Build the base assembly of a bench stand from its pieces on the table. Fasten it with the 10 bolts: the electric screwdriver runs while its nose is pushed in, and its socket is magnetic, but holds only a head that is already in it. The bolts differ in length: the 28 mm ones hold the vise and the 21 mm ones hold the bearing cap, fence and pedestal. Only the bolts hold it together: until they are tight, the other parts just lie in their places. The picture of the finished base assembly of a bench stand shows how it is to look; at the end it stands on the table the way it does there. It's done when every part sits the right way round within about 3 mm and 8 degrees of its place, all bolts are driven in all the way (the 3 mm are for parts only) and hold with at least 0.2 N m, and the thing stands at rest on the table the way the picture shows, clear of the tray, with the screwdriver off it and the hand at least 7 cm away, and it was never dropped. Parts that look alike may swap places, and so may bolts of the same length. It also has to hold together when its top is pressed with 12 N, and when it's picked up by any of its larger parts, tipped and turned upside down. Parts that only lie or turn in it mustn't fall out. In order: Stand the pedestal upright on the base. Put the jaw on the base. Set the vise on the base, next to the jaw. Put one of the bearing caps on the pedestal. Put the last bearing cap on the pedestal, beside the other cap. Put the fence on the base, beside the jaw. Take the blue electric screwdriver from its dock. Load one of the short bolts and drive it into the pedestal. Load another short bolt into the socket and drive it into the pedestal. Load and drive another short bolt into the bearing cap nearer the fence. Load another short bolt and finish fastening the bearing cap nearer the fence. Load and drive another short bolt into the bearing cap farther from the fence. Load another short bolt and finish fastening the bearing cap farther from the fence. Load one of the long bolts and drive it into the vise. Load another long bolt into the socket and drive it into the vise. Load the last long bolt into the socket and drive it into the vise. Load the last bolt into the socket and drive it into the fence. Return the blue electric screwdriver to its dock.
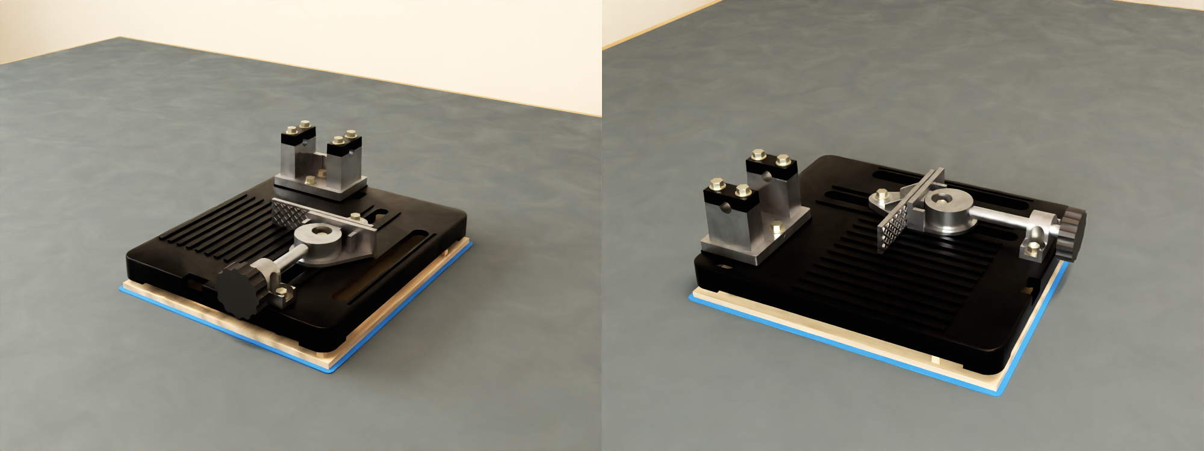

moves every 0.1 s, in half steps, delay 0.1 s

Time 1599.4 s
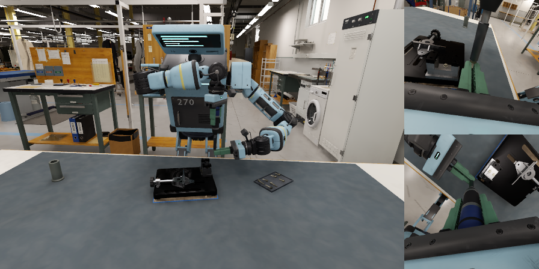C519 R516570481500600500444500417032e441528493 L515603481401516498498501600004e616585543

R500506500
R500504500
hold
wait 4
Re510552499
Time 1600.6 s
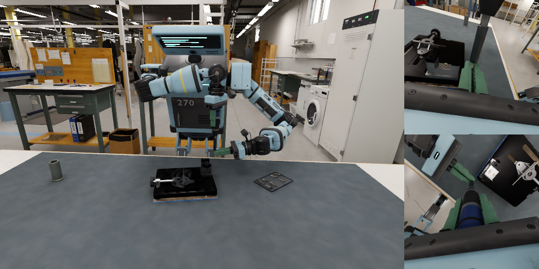C519 R516571481500600500444500417032e442535493 L515604481401516498498501600004e616585543

hold
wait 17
L500498500501500502515
L500498500501500502509
hold
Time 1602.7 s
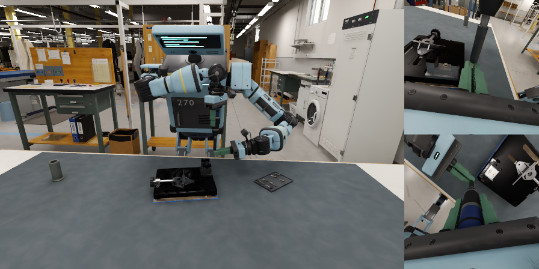C519 R516571481500600500444500417032e442535493 L515603481401516498498501600009e616585543

hold
hold
R500492500 L513500502
R500486500e498480501 L530494501501500497500
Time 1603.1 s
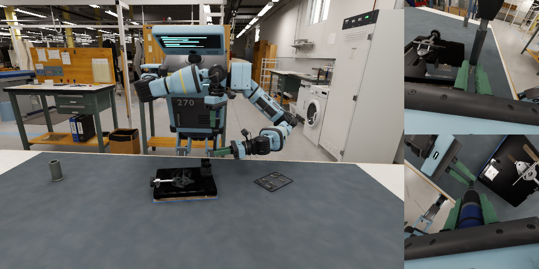C519 R516571481500600500444500417032e442535493 L515603481401515498498501600013e616586543

R496474489e496460501 L543484497515496489500
R493466473e494450502 L548470493533492479500
R485466448e492450502 L551476488545488469500
R476472426 L554488485550484465500
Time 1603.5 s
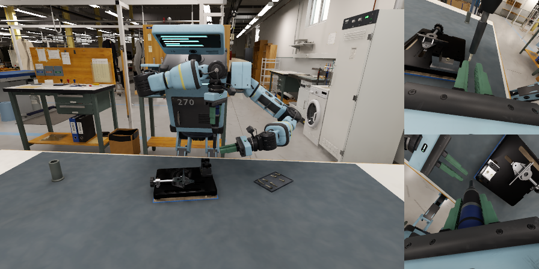C519 R515567478500600500444500417032e441528493 L523600480403524497495489599013e622577543

R474494418 L557496482552478465500
R476520426 L559502481552474465500
R484534450 L562508482549472463500
R495534478e499512498 L565510481547470464500
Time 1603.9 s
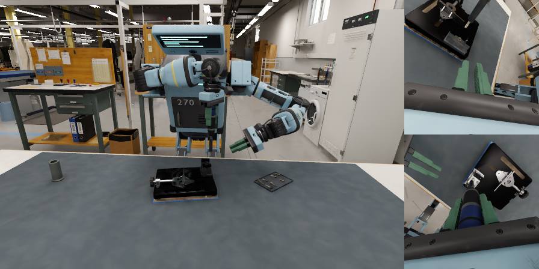C519 R510566462500600501444501417032e441525493 L535598477413549497473458586013e629562540

R501522496 L567512481543466463500
R500506500 L567516481541462464500
L567516481539460464500
L567520481537458463500
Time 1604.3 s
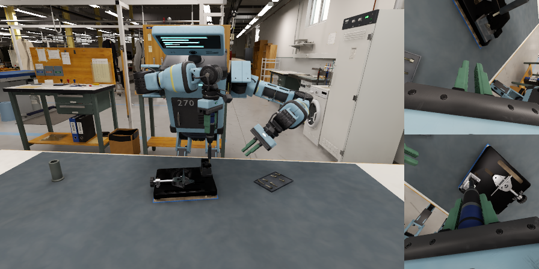C519 R509571459500600500444500417032e441527493 L550601472430571497441445559013e630555538

L567522479534454462500
L567522481530452463500
L567524481526452464500
L567526481524450463500
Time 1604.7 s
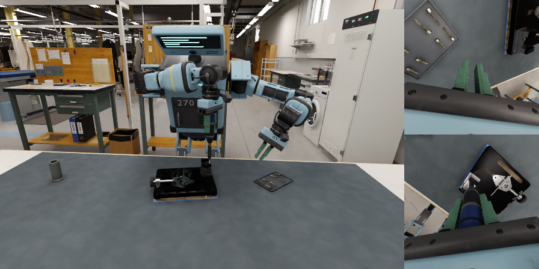C519 R509571459500600500444500417032e441527493 L564605468453588497414454521013e630553535

L565530481519448462500
L563532482516448464500
L558536484512448465500e488502483
L553540487508450466500
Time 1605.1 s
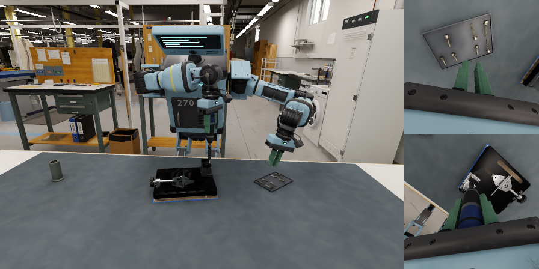C519 R509571459500600500444500417032e441527493 L578612464479598498404479480013e628554532

L539538492504462473500
L524536497503474482500
L511522496501486489500
L504508499
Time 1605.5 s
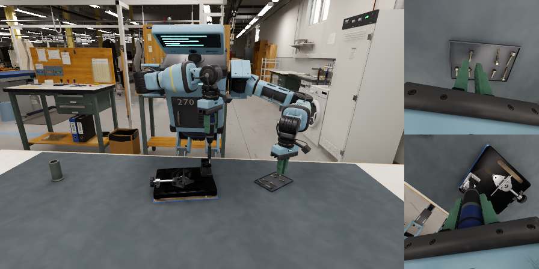C519 R509571459500600500444500417032e441527493 L587620462498600499413498452013e626555529

hold
hold
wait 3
L501500502
hold
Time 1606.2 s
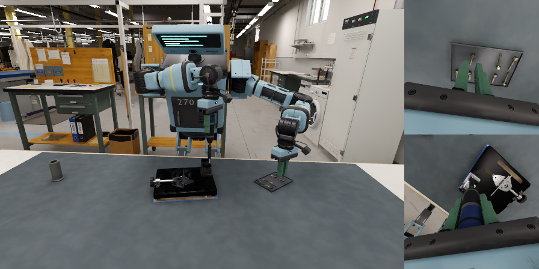C519 R509571459500600500444500417032e441527493 L588621461500600500413500450013e625556528

hold
hold
hold
hold
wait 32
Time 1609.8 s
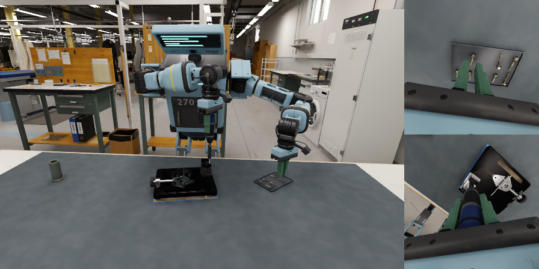C519 R509571459500600500444500417032e441527493 L588621462500600500413500450013e625556528

hold
hold
hold
hold
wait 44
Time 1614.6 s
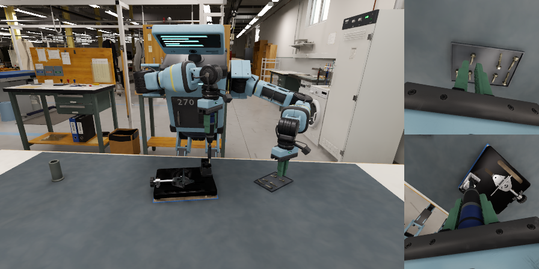C519 R509571459500600500444500417032e441527493 L588621462500600500413500450013e625556528

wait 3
R501500502
R501504502
R501506502
R500504500
R500502500
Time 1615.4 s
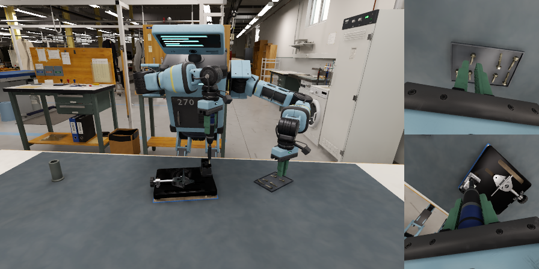C519 R509572459500600500444500417032e441527493 L588621462500600500413500450013e625556528

R500502500
R500504500
hold
R500502500
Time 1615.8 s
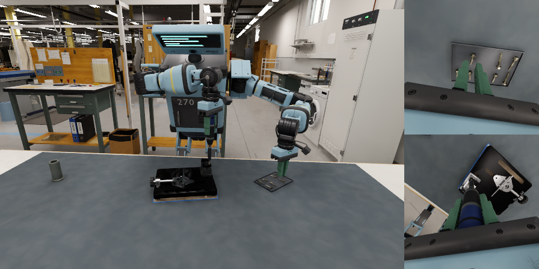C519 R509573459500600500444500417032e441528493 L588621462500600500413500450013e625556528

R500502500
R500504500
hold
R500504500
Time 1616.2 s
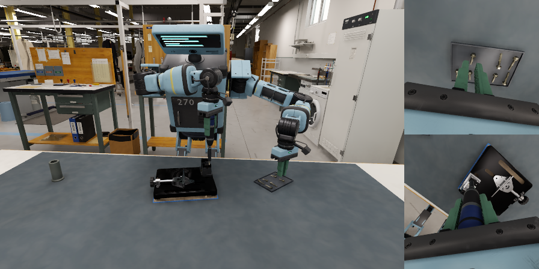C519 R509574459500600500444500417032e441528493 L588621462500600500413500450013e625556528

R500504500
R500504500
R500504500
R500504500
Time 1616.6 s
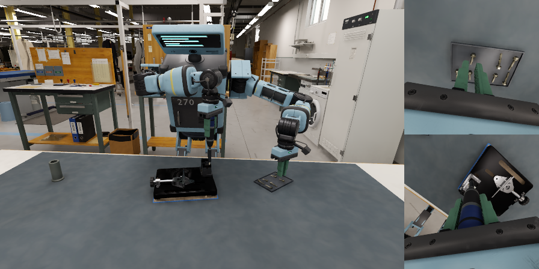C519 R509575459500600500444500417032e441529493 L588621462500600500413500450013e625556528

R500504500
R500502500
R500502500
R500502500
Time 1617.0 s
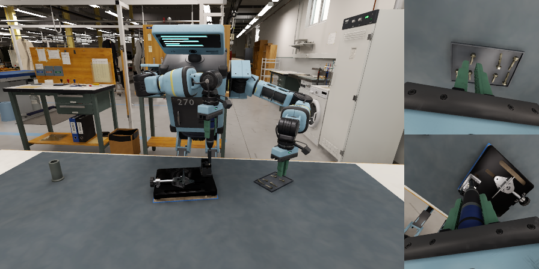C519 R509576459500600500444500417032e441530493 L588621462500600500413500450013e625556528

R500504500
R500498500
hold
hold
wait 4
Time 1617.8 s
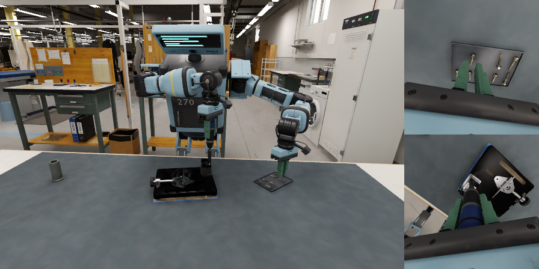C519 R509576459500600500444500417032e441530493 L588621462500600500413500450013e625556528

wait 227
R500502500
R500510500
R500518500
R500518500
hold
hold
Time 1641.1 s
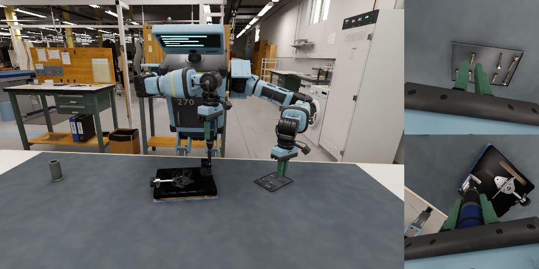C519 R509577459500600500444500417032e441531493 L588621462500600499413500450013e625556528

hold
hold
hold
hold
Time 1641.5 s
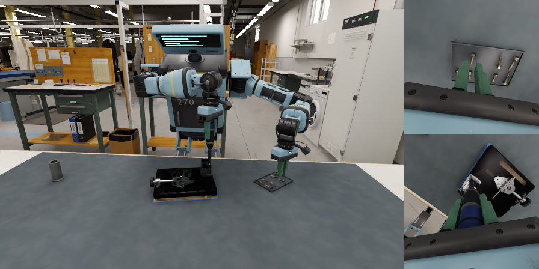C519 R509577459500600500444500417032e441531493 L588621462500600500413500450013e625556528

hold
Re504538501
hold
hold
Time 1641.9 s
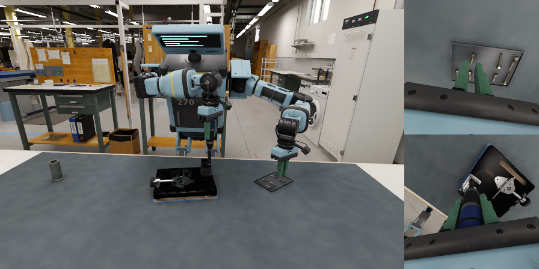C519 R509577459500600500444500417032e441533493 L588621462500600499413500450013e625556528

hold
hold
L500502500
L500512500500502500500
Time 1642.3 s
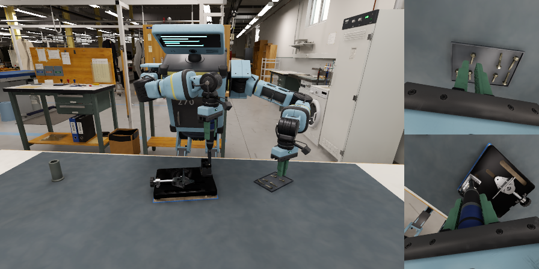C519 R509578459500600500444500417032e441535493 L588621462500600499413500450013e625556528

R500510500 L501524497
L501528497500502500500
L500526500500502500500
R500510500 L500516500
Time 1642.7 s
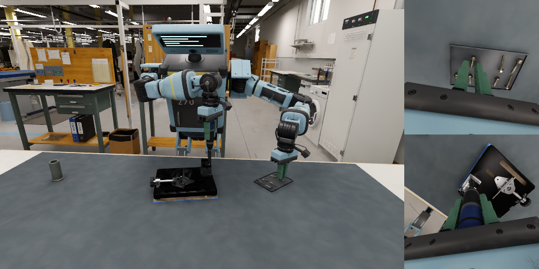C519 R509578459500600500444500417032e441535493 L588625462500600500413500451013e625557528

L500508500
L499504498
L499506498
R500510500
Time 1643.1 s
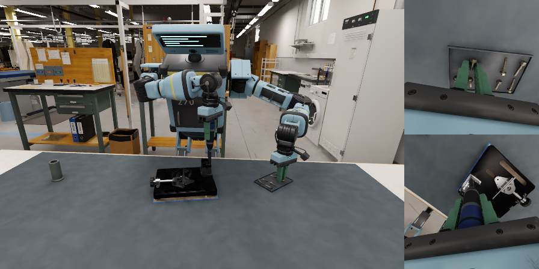C519 R509578459500600500444500417032e441535493 L588627462500600499413500451013e624558528

hold
hold
hold
R500512500 Le498516507
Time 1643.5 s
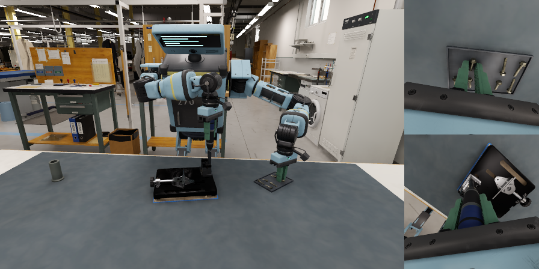C519 R509578459500600500444500417032e441535493 L588627462500600500413500451013e624558528

hold
hold
hold
hold
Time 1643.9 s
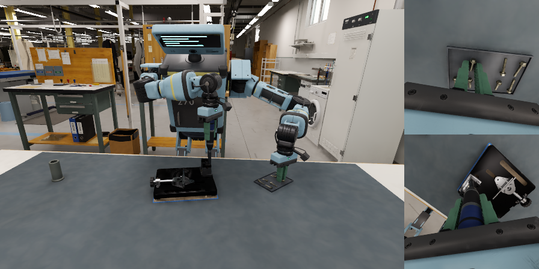C519 R509578459500600500444500417032e441535493 L588627462500600499413500451013e624560529

hold
L500502500500500500487
R499510498
hold
